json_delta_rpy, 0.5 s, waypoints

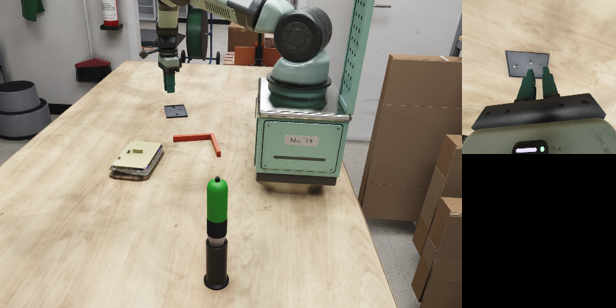R 426 -441 83, 1 1 -100, 53 -85 0, 18. Camera 110 936 563, 5 -88 -47, -100 -7 3

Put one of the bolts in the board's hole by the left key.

{"arm": {"position": {"x": 0.6, "y": -1.7, "z": -58.3}}}
